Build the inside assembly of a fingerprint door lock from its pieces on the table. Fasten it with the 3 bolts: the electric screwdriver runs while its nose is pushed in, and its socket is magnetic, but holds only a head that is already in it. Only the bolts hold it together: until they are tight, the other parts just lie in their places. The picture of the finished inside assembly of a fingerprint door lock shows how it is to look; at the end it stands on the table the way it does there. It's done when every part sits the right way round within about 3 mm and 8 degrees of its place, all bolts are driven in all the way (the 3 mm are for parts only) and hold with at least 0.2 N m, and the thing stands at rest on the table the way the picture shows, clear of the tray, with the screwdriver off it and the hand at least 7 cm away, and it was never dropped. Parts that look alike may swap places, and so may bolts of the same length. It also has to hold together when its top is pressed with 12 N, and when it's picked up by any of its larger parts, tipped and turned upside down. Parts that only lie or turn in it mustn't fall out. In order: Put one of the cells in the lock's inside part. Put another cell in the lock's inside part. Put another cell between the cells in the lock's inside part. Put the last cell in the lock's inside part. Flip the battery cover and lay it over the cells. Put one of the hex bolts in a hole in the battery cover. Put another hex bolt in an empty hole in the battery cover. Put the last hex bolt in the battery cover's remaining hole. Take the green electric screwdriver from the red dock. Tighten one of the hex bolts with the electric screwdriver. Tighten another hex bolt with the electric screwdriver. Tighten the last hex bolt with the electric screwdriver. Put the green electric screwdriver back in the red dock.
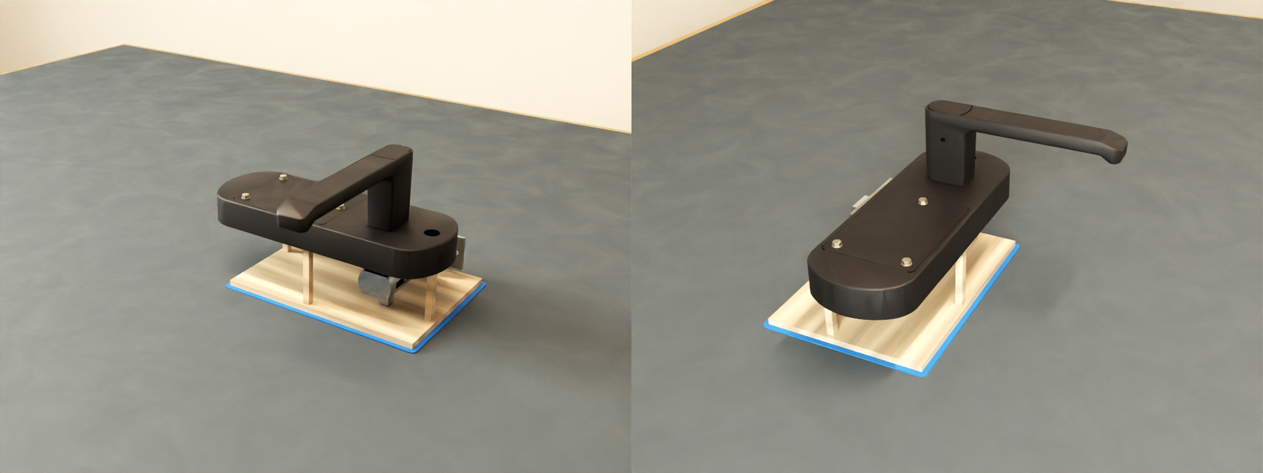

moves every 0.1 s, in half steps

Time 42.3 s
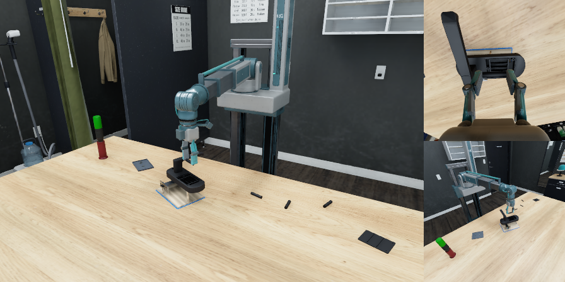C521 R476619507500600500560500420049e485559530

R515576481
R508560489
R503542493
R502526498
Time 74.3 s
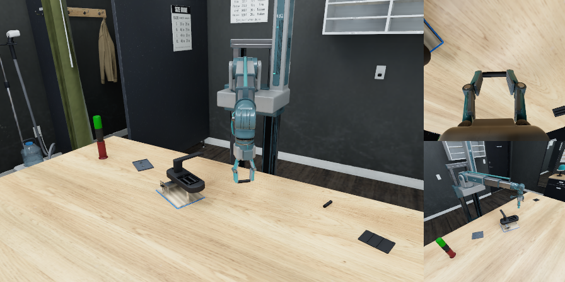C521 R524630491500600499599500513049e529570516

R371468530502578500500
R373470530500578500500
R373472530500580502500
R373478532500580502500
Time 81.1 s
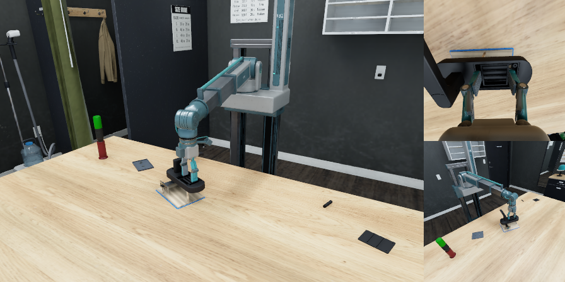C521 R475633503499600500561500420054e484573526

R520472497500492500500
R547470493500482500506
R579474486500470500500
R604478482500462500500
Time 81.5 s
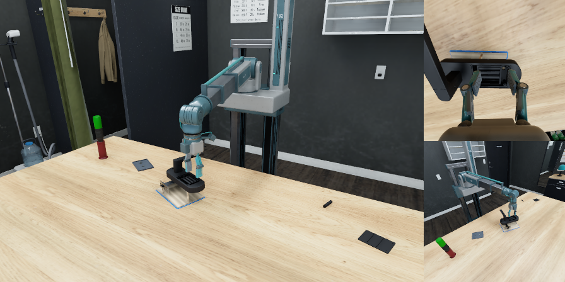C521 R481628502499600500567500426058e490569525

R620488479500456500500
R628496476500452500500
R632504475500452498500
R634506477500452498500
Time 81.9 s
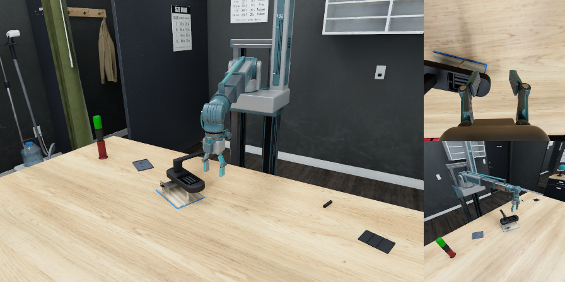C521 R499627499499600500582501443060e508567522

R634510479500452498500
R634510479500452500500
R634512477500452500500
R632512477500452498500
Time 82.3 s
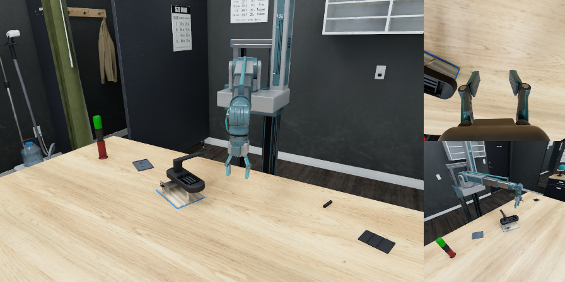C521 R524629495499600500596501471060e527569519

R630516478500452498500
R628518480500454498500
R628520478500454498500
R630522478500452498500
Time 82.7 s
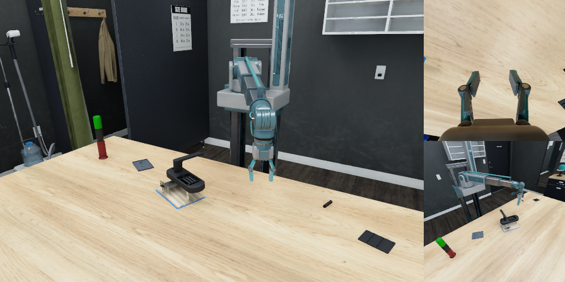C521 R546631491500600500600500498060e546571516

R632522475500452500500
R632522477500452500500
R632522477500454500500
R630524478500454498500
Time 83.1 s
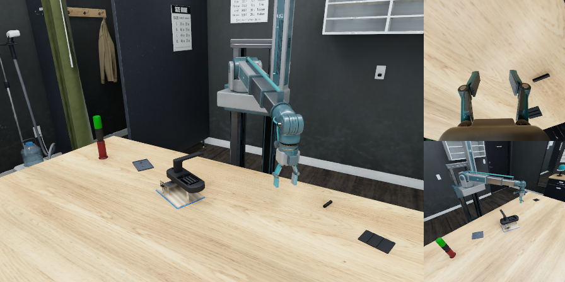C521 R568635487499600500597501526060e565575512

R628526478500454498500
R626528478500454498500
R618528479500458498500
R608528481500462498500
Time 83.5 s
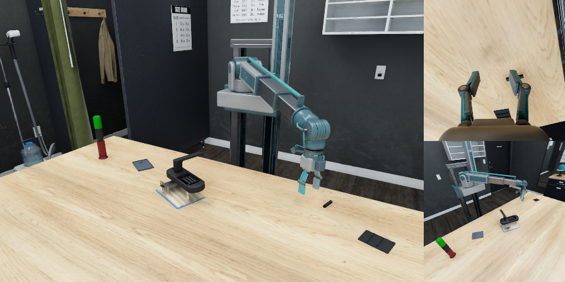C521 R589640484500600500587500550060e584579508

R591526484500468500500
R573522487500474500500
R551516490500482500500
R534514495500488498500
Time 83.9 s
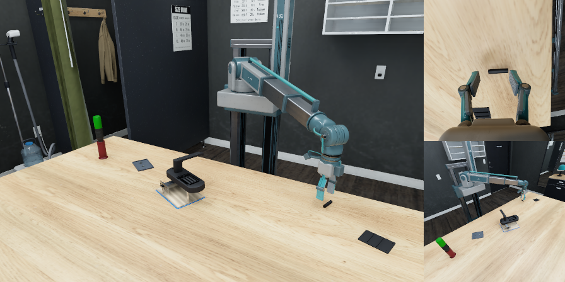C521 R602644481500600500577500563060e595582505

R518510497
hold
R502502500
hold
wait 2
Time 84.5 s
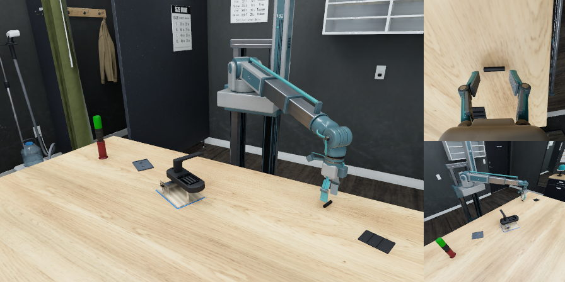C521 R605645481501600500576500565060e597583504

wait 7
R500502500
R500506500
R500510500
R502518500
R502522500
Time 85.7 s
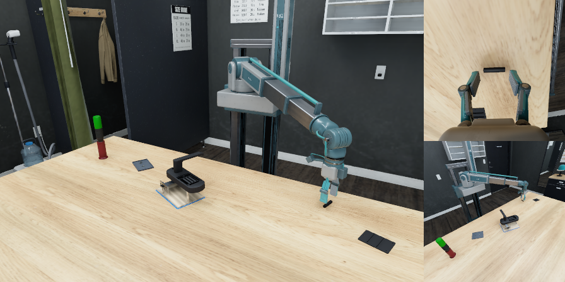C521 R605646481501600500576500565060e597585504

R500526500
R500522500
R500516500
R500510500
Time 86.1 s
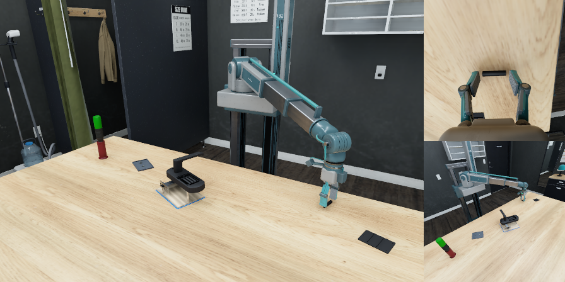C521 R605650481501600500576500565060e597588504

hold
R500502500500500500483
hold
hold
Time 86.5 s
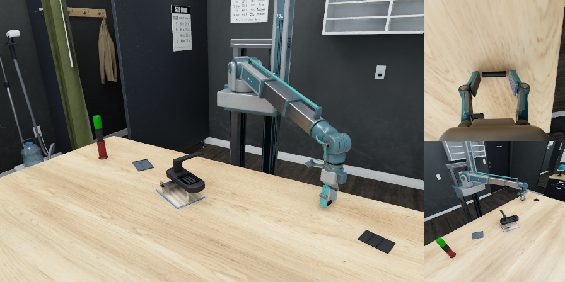C521 R605651481501600500576500565053e597589504

hold
hold
hold
R500500500500500500492
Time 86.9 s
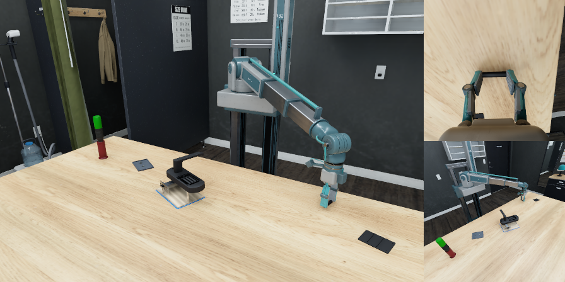C521 R605651481501600500576500565049e597589504

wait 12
R500498500
R500494500
R496488501
R492478501
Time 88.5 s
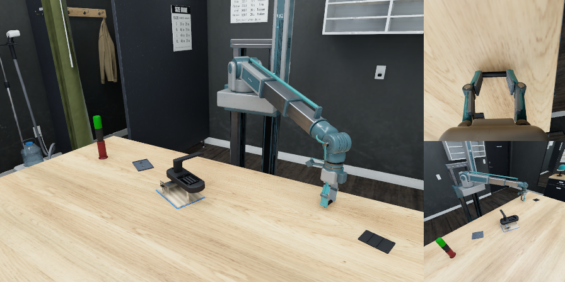C521 R605650481501600500576500565049e597588504

R476470504500494500500
R451462508500484500500
R421460512500474500500
R393458515500466500500
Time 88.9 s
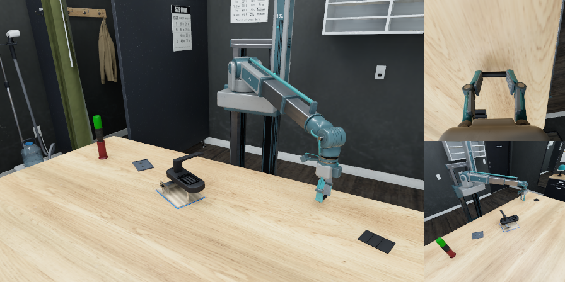C521 R600645481501600500572500569049e591583506

R377458517500460500500
R370460520500458500500
R368462521500456500500
R366464521500456502500
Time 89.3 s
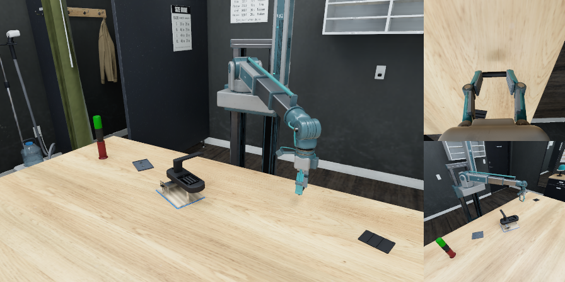C521 R577637485501600500552500585049e572577509

R366466521500456502500
R363468519500458502500
R363470517500458500500
R363474515500456500500
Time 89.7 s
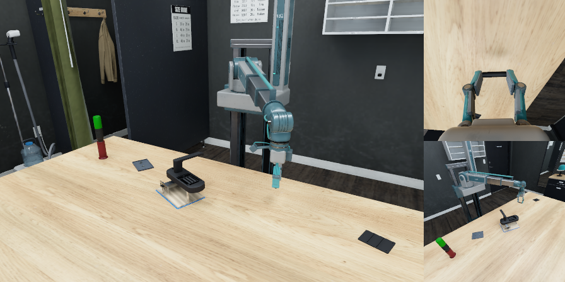C521 R554632488501600500530500596049e553572513

R365474517500456500500
R369474518498456500500
R369474518498456500500
R367474519500456500500
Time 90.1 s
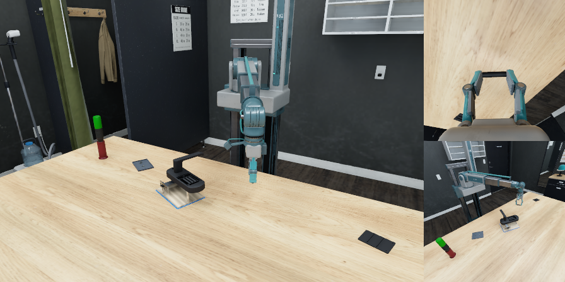C521 R532628491501600500504500600049e533568516

R363476519500456502500
R363480519500456502500
R361484520500456500500
R361488520500456500500
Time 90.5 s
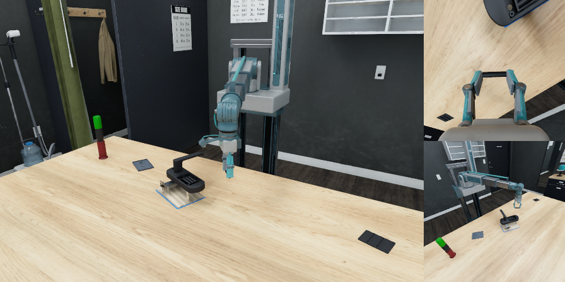C521 R509624494501600500479500598049e514565518

R361494518500456500500
R361498518500456502500
R369504516500458502500
R381512517500462500500
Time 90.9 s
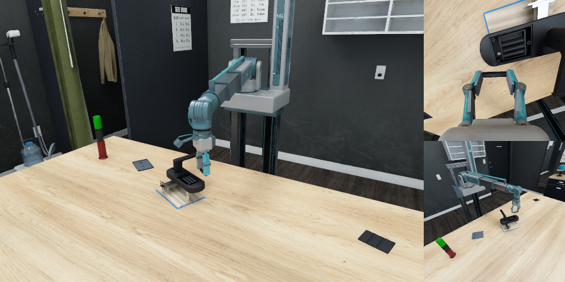C521 R489623496501600501458500591049e494564520

R401520513498468500500
R423528512498476500500
R447530508500482502500
R470528505
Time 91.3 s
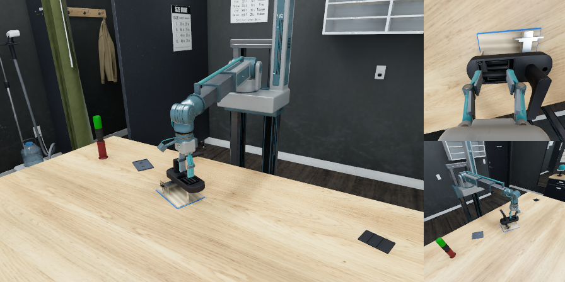C521 R471627499501600500441500581049e481568522

R486520500
R496512499
hold
hold
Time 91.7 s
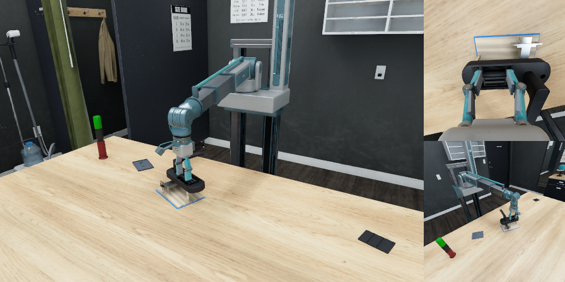C521 R470630499500600501440499580049e479570521

hold
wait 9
R500504500
R500508500
R500516500
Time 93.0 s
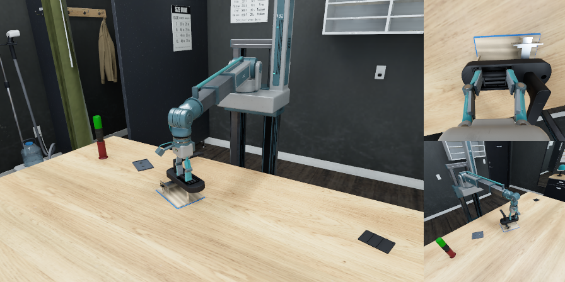C521 R470631499500600501440499580049e480571521

R500518500
R500516500
R500512500498498498500
R498508500
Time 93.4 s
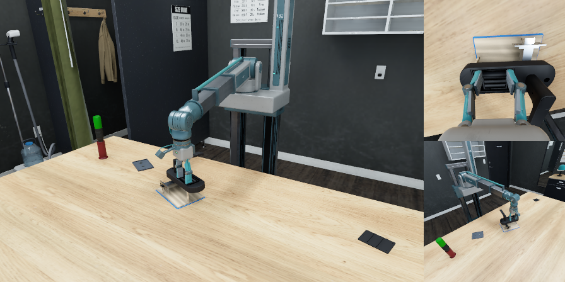C521 R470633499501600500439500580049e479573521

hold
R498502502500500500500
hold
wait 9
R500502500500500500514
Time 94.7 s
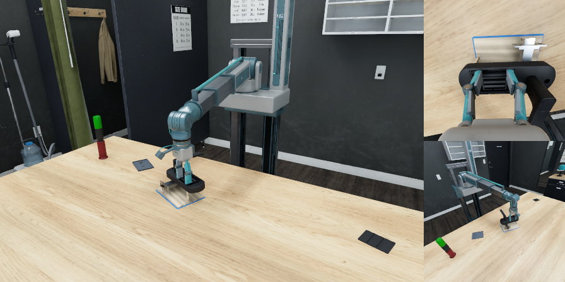C521 R470634499501600500439500579049e479573522

R500502500500500500505
hold
R500500500
hold
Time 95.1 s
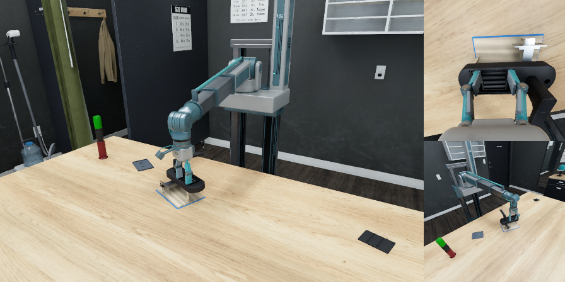C521 R470634499501600500439500579054e479574522

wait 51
R500496500
R500492500
R502482500
R504474497500504500500
